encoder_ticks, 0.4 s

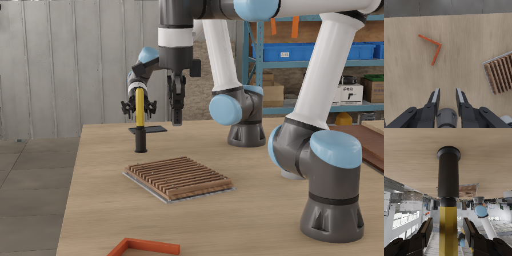R joints -40 13 121 74 44 -158, 476 -372 136, 1 94 -35, -100 1 -1, 56. L joints -19 -20 114 94 90 -21, 432 400 298, 0 -1 -100, -4 -100 1, 30. Camera 569 1569 539, -14 -96 -23, -99 15 0
1589,2196,3421,2885,2547,252,56,1837,1818,3342,3113,3067,1810,30

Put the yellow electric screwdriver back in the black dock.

1572,2199,3404,2861,2562,240,56,1837,1818,3342,3113,3067,1810,30
